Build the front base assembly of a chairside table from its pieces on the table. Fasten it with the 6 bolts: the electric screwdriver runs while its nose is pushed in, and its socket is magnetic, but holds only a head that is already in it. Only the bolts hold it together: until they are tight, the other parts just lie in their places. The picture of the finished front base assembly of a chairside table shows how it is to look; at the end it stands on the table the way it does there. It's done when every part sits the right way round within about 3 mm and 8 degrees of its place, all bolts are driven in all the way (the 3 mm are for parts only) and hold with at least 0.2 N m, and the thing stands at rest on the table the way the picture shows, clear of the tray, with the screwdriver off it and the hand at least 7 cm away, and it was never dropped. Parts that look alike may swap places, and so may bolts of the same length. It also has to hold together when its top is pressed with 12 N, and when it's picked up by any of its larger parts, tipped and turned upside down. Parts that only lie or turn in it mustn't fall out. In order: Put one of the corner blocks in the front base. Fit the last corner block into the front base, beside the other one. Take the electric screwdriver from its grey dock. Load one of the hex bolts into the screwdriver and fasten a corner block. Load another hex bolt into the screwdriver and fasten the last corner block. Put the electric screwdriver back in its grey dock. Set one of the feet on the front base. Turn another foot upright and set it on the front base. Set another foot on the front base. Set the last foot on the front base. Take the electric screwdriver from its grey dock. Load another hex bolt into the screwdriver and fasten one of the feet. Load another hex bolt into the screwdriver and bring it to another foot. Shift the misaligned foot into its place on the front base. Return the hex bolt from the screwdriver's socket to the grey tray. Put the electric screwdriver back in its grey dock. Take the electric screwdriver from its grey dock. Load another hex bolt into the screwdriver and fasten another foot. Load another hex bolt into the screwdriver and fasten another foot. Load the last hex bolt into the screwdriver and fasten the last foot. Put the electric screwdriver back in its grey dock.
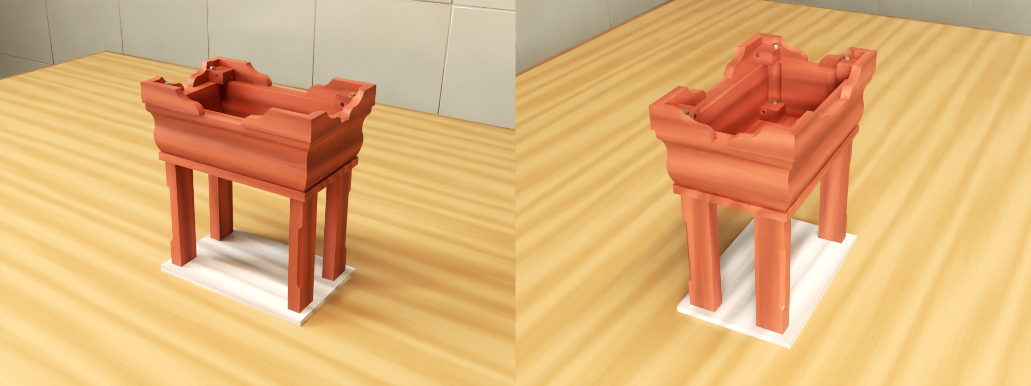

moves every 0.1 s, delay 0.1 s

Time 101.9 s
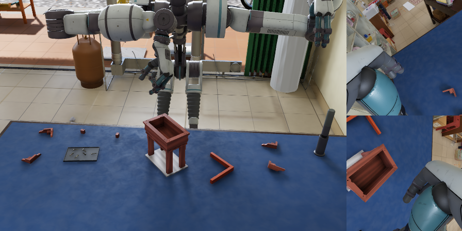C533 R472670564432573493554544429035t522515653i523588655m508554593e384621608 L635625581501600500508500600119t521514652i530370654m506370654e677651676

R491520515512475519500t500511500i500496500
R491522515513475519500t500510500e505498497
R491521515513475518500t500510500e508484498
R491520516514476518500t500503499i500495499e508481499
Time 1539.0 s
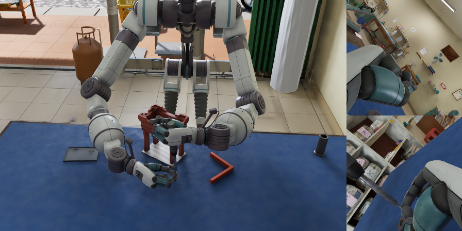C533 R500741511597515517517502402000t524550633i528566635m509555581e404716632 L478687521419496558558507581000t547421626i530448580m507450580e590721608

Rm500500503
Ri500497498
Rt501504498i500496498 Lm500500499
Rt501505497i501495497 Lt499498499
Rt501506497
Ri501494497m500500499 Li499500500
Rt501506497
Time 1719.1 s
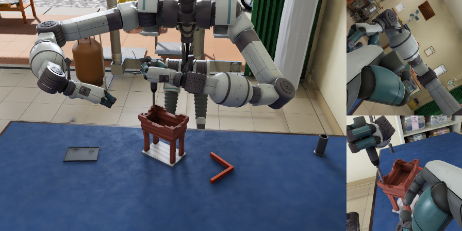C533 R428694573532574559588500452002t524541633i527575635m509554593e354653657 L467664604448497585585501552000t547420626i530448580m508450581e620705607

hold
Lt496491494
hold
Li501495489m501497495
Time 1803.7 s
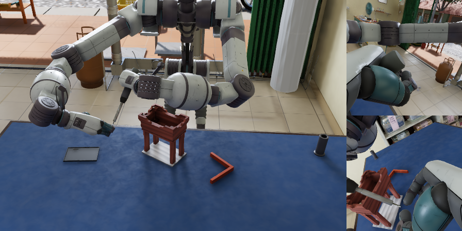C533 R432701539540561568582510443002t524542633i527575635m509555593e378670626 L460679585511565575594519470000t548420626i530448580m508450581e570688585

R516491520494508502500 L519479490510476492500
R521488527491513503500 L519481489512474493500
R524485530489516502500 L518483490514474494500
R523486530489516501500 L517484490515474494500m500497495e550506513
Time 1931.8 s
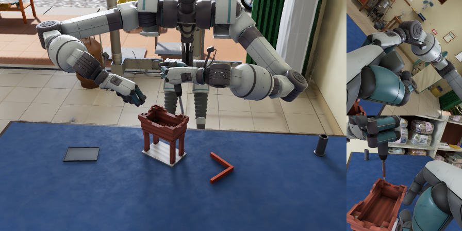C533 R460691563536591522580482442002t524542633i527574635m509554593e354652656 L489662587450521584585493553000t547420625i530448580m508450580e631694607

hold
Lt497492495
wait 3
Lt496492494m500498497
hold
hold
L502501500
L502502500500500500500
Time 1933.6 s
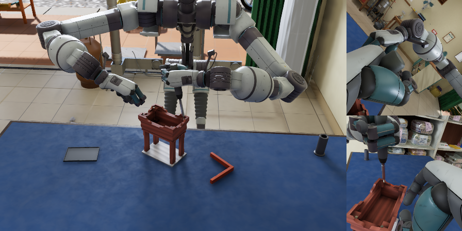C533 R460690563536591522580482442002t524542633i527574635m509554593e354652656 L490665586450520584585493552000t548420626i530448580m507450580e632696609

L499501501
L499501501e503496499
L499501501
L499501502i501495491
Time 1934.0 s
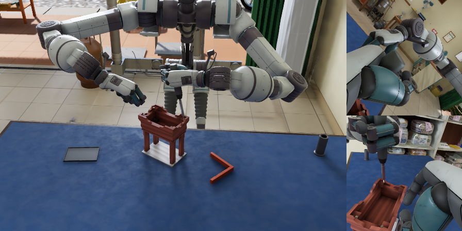C533 R460691563536591522580482442002t524542633i527574635m509554593e354652656 L489666587450521584585494552000t548420626i530448580m508450580e632695608

hold
L499500501m500498496
L499500500
L498500500t496492494
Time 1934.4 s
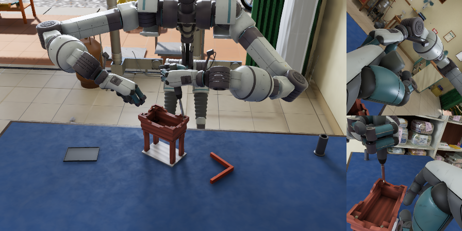C533 R460691563536591522580482442002t524542633i527574635m509554593e354652656 L489666587450521584585494552000t548420626i530448580m508450580e632695608

Li501495490
hold
L501500500
L502501499
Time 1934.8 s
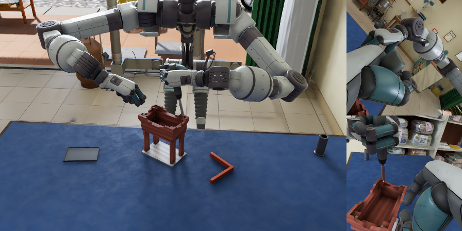C533 R460690563536591522580482442002t524542633i527574635m509554593e354652656 L488666587450521584585493553000t548420626i530448580m508450580e632695608

L502501499m499498497
L502501499
hold
L500501499501499500500m500498496
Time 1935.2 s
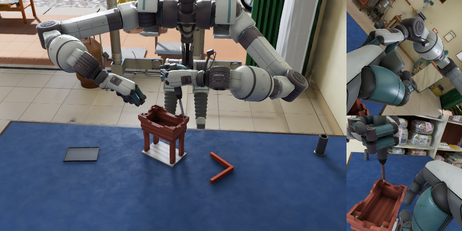C533 R460690563536591522580482442002t524542633i527574635m509554593e354652656 L489666587450521584585493552000t548420626i530448580m507450581e632695608

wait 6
Lm501498496
hold
hold
hold
hold
Lm500499496
hold
hold
hold
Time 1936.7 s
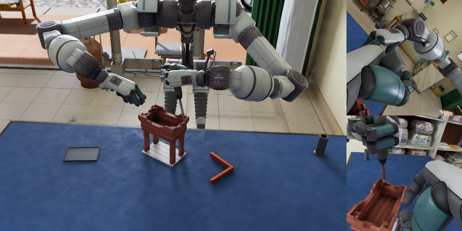C533 R460690563536591522580482442002t524542633i527574635m509554593e354652656 L489666587449522583585493553000t548420626i530448580m507450580e632695608

hold
hold
hold
hold
Lm499498496
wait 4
Lm500499496
hold
hold
Lm501498496
hold
hold
hold
Lt495493494
hold
hold
hold
Lm500498496
Lt496493495
Li500495490
hold
Li501495490
Lm499499496
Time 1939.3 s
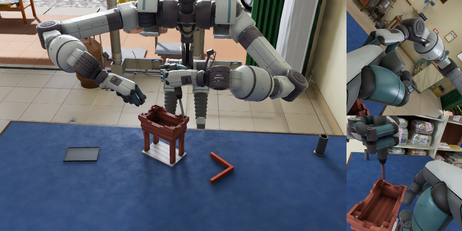C533 R460690563536591522580482442002t524542633i527574635m509554593e354652656 L489666587449522583585493553000t547420625i529448580m508450580e632695608

L500500500
L500499501
L500498501
L500498500m500498496
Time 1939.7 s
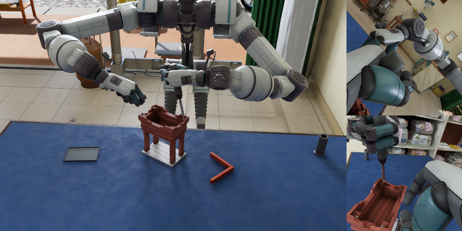C533 R460691563536591522580482442002t524542633i527574635m509554593e354652656 L489666587449521584584493553000t547420625i530448580m507450580e632695608

L500498499
L501499499m501498496
hold
L501501500
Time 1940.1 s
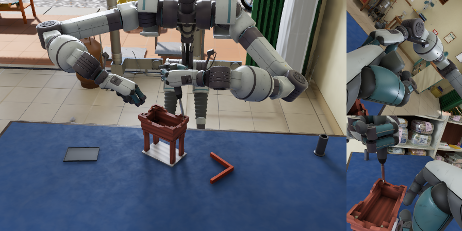C533 R460690563536591522580482442002t524542633i527574635m509554593e354652656 L489665587449520584584493553000t547420625i530448580m507450580e632695608

L500501500
L499501501
L499501501
L499501501t497492495
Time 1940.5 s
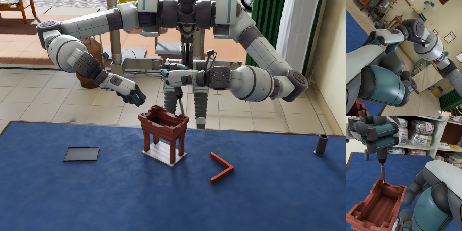C533 R460690563536591522580482442002t524542633i527574635m509554593e354652656 L489666587449521584584493553000t547420625i530448580m508450580e632695608

L499501501
L499501501
hold
L499501500
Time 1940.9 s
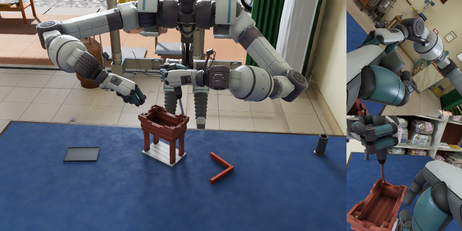C533 R460690563536591522580482442002t524542633i527574635m509554593e354652656 L488666588449521584584493553000t547420626i530448580m508450580e632695608

L499501501i502495490
Lm500498497
hold
L500501499
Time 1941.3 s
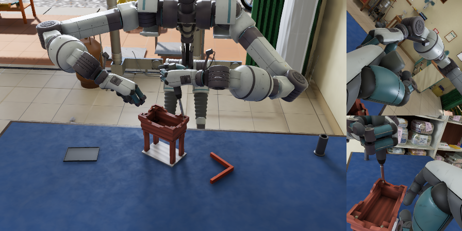C533 R460691563536591522580482442002t524542633i527574635m509554593e354652656 L488666588449522583584493553000t548420626i530448580m508450580e632695608

L501501498i501495490
hold
L502501498
hold
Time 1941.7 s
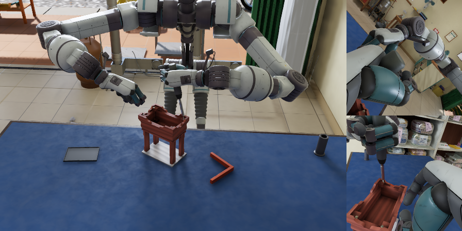C533 R460690563536591522580482442002t524542633i527574635m509554593e354652656 L488666588449522583584493553000t548420626i530448580m508450581e632695608

hold
Lm500499496
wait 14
Lm499498496
hold
hold
hold
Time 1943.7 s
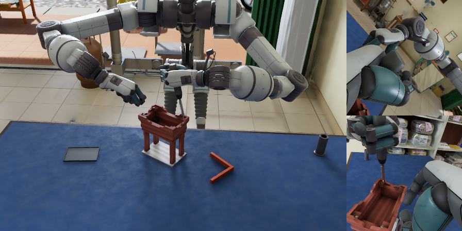C533 R460690563536591522580482442002t524542633i527574635m509554593e354652656 L489666587449522583584493553000t547420626i530448580m507450580e632695608

Li500495490m500498496
hold
hold
Li501495490
Lm501498496
hold
hold
hold
Li501495490
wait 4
Lm500499496
hold
Lt496493495
hold
hold
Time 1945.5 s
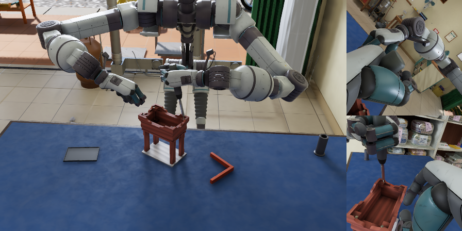C533 R460690563536591522580482442002t524542633i527574635m509554593e354652656 L489666587449522583584493553000t547420626i530448580m507450580e632695608

hold
Li502495490m499498496
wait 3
Li501495490m500498496
L499499500
L499498499
L500498499
L501497499
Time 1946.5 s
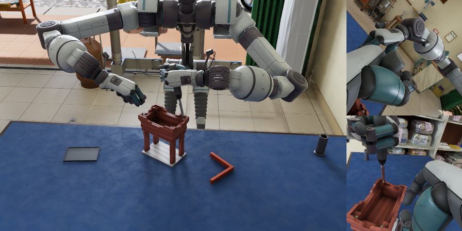C533 R460691563536591522580482442002t524542633i527574635m509554593e354652656 L488666587449521584584493553000t547420626i530448580m507450580e632695608

L502498500t496492495m501498496
L502499500
L501501500
L500501500
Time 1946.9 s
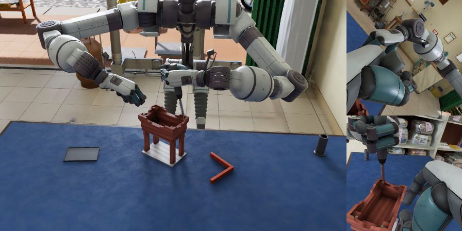C533 R460690563536591522580482442002t524542633i527574635m509554593e354652656 L489666587449520584584493553000t547420626i530448580m508450580e632695608

L499501501
L499501501
R500500500 L499501501t496492494m500498496
L499501501
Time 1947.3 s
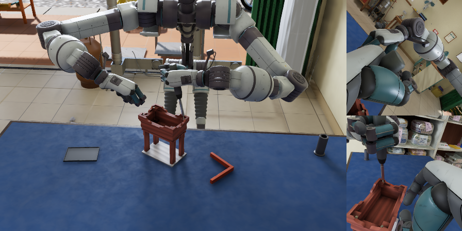C533 R460690563536591522580482442002t524542633i527574635m509554593e354652656 L489666587449521584584493553000t547420626i530448580m508450580e632695608

L499500501
L499500501
L498500501
hold
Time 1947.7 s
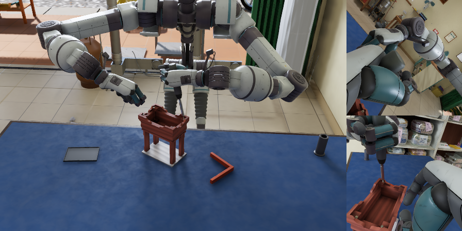C533 R460690563536591522580482442002t524542633i527574635m509554593e354652656 L488666588449521584584493553000t547420626i530448580m508450580e632695608

hold
Lm499498496
Lt496492494
L501500499
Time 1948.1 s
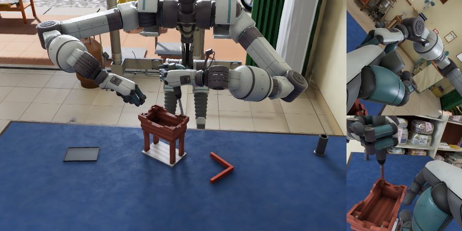C533 R460690563536591522580482442002t524542633i527574635m509554593e354652656 L488666588449521584584493553000t547420626i530448580m507450580e632695608

L501501498m500498496
L501501498
Lt496492494
hold
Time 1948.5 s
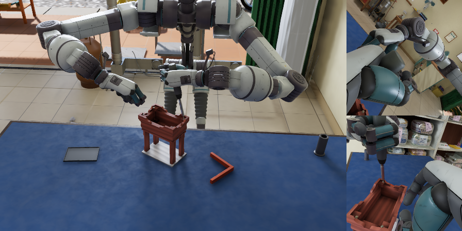C533 R460690563536591522580482442002t524542633i527574635m509554593e354652656 L488666587449521583584493553000t547420626i530448580m507450580e632695608

hold
hold
hold
Lm501498496
hold
hold
Lm500498496
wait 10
Li501495489
Lt496492493m499498496
hold
hold
Lt496492494m500498496
hold
hold
hold
hold
Lt496492495
Li501495490
hold
hold
Lt496492494m501498496
hold
hold
hold
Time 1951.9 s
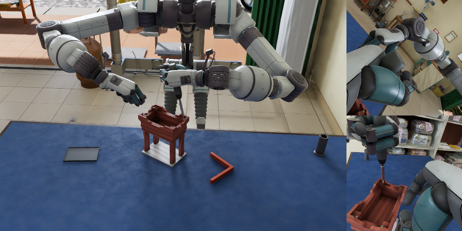C533 R460690563536591522580482442002t524542633i527574635m509554593e354652656 L488666587449521583584493553000t547420626i530448580m508450580e632695608

Lm500498496
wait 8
L501499499m499498496
L501497499
L500496499
L499496500
L500496501m500498496
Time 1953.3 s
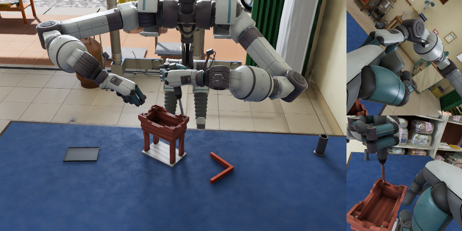C533 R460690563536591522580482442002t524542633i527574635m509554593e354652656 L488665587449520584584493553000t547420626i530448580m507450580e632695608

L501496501
hold
Lm501498496
hold
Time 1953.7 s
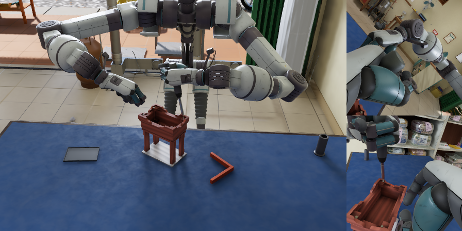C533 R460690563536591522580482442002t524542633i527574635m509554593e354652656 L488664587449520584584493553000t547420626i530448580m508450580e632695608

L500500500
hold
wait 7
Lm500498496
hold
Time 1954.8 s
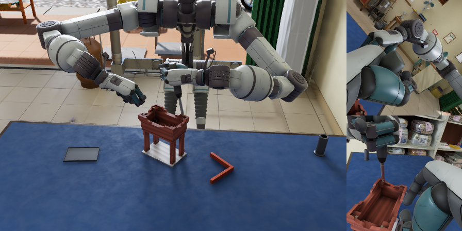C533 R460690563536591522580482442002t524542633i527574635m509554593e354652656 L488664587449520584584493553000t547420626i530448580m508450580e632695608

hold
hold
hold
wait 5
Lm499498497
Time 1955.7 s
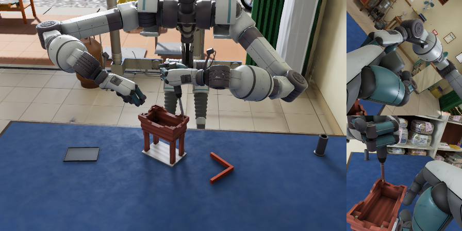C533 R460690563536591522580482442002t524542633i527574635m509554593e354652656 L488664587449520584584493553000t547420626i530448580m507450581e632695608

hold
hold
Lm500498496
Li502495490
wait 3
Lt496491495i501495490m501498496
hold
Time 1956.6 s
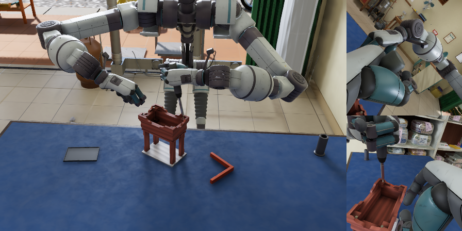C533 R460690563536591522580482442002t524542633i527574635m509554593e354652656 L488664587449520584584493553000t548420627i530448580m508450581e632695608

Lt496491494
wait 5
Lm500499496
Lt496491493
hold
hold
hold
hold
Lm499498496
hold
